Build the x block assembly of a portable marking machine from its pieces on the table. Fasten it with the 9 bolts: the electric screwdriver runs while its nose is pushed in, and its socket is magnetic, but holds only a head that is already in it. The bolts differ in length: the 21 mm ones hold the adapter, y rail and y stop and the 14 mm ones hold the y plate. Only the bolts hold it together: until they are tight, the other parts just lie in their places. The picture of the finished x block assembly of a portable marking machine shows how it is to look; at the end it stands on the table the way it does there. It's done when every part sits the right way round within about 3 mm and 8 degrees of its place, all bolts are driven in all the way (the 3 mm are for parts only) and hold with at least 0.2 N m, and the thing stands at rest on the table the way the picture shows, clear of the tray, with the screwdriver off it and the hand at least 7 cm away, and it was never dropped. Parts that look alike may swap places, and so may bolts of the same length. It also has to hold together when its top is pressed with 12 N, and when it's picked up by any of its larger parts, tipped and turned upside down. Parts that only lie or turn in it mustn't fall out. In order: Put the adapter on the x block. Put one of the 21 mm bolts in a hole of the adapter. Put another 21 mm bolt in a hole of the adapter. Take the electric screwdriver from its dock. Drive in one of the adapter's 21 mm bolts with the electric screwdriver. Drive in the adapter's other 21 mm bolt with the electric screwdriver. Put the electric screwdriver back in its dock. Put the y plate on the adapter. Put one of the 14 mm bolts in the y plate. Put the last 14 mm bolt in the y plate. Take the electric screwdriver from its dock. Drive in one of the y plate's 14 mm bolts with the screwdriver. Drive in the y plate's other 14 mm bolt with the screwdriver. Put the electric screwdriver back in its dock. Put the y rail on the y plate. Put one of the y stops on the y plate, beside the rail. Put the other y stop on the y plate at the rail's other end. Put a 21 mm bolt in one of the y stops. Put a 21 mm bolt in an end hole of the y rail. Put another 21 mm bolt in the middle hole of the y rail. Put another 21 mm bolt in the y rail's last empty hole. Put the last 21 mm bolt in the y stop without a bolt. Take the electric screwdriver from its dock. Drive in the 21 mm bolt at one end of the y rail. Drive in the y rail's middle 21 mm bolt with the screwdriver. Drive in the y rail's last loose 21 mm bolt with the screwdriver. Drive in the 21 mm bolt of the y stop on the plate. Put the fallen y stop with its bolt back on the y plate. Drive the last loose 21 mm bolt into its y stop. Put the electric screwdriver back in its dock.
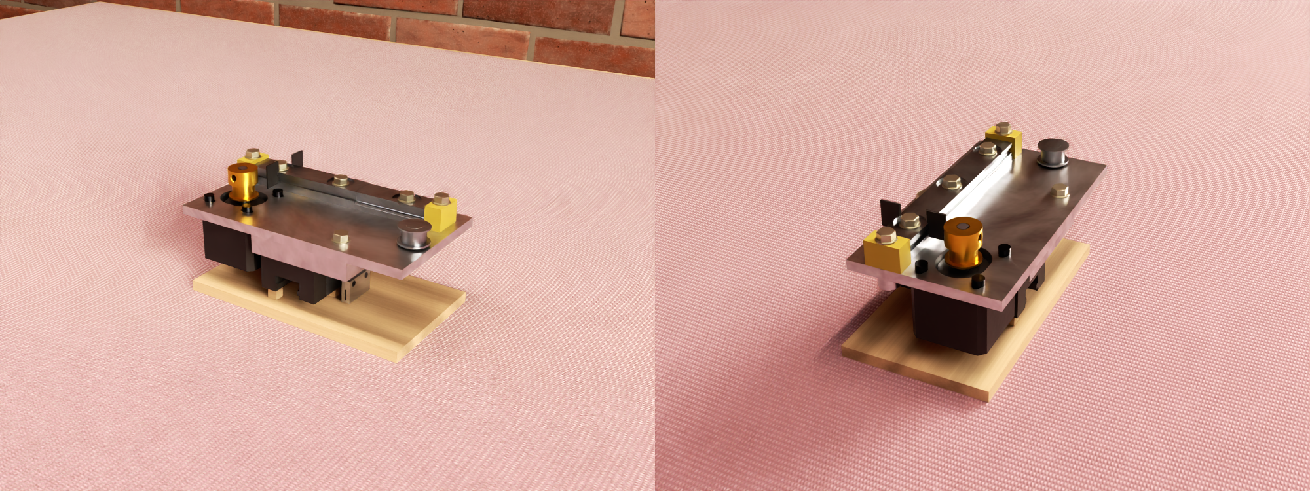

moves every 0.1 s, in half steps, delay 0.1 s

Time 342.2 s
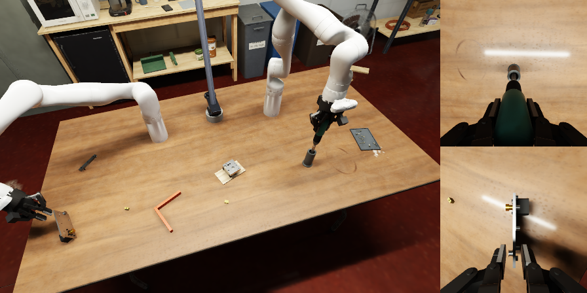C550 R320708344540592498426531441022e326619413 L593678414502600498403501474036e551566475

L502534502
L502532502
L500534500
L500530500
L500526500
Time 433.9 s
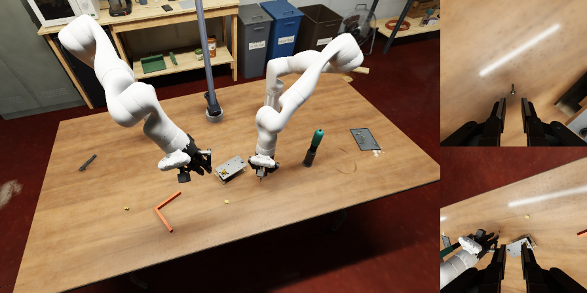C550 R479658356540591506408540500021e400574413 L534723394499600498405500530022e595605429

R514506512499478504500 L517492527500478500500
R521508516499468504500 L524486544500468500500
R529514523497456507500 L533482561500458500500e500436557
R536522530497446507497 L543478571500448500500
R542524531495440507500 L548478575500440500500
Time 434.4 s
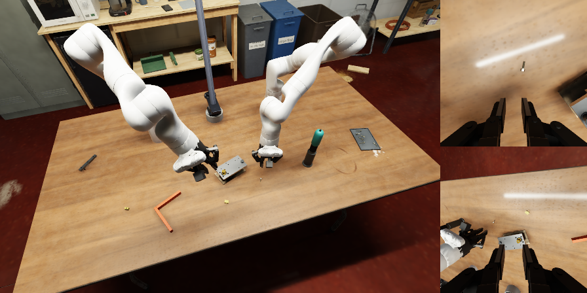C550 R484661360533593515411536473025e404578407 L540720405500600498400500503022e596596437

R539528525496438509500 L552480574500438500500
R545530526495438507500 L555482569500438500500
R546534528493438507500 L559486567502436502500
R544536529493438505500e562538471 L560488564502436502500
R546536530492436503500 L564488562502436500500
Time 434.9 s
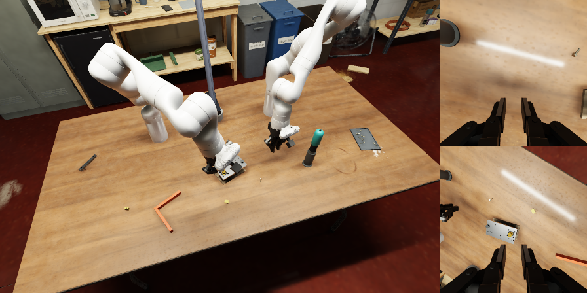C550 R494669368515596525438529427022e419588397 L554716424501600498415500447022e596579457

R544540529491438504500 L561486558500436500500
R544542533491438504500 L561488556500436502500
R542546531490438502500 L564488553500436502500
R542550529490438500500 L566488551502436500500
R544552531490438500500 L568490549502436500500
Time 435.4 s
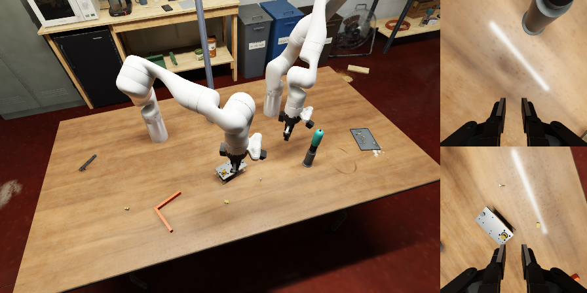C550 R506680375500598522488521403022e435596394 L571712439501600499459500409022e595569478

R548552530489438498500 L567492545500438500500
R546554530491438497500e542528498 L570494538500438500500
R544556529491438496500 L571498536500436500500
R544558531493438495500 L575500531500436500500
R544558531493438493500 L576500529500436500500
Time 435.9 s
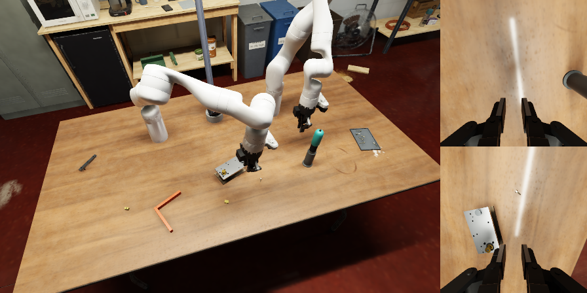C550 R517694383493599511544513411022e447603394 L589711450501600500517500401022e592565493

R542560529493438493500 L578500525500436500500
R542562529492438491500 L575500521500436500500
R540566529494438491500 L577502521502436500500
R539564525496442491500e522536488 L581504520502436500500
R535562524497450492500 L582506514500436500500
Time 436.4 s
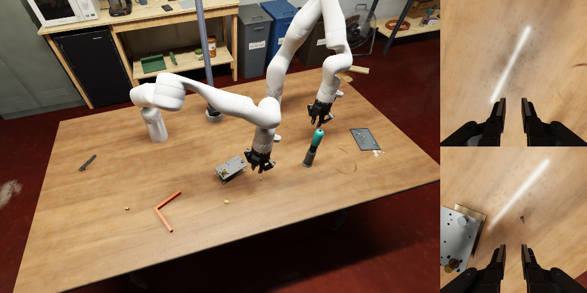C550 R528711391496600503586505449022e455610394 L610711457500600501569501428022e594565498

R530562519497462494500 L581504510500436500500
R521552515499474496500 L581506508500436500500
R514542508499484496500 L582506506500438498500
R506526501500492498500 L584508501500438498500
R500520500 L587508497500436498500
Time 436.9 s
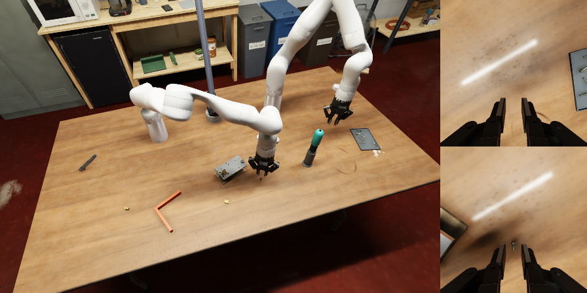C550 R535724395499600500597501475022e461618392 L631712460499600501598501479022e603568496

L588510492500436500500
R498504498 L587510488500438500500
L587512486502438500500
L588516482502436498500
L585522477500438498500
